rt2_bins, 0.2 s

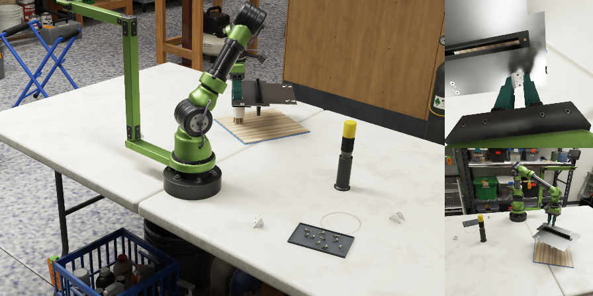R 384 151 905, 6 -3 -100, -76 -65 -3, 22. Camera -1131 -1054 1618, 69 58 -43, 65 -76 3

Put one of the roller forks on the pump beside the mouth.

0 128 128 128 128 128 128 163
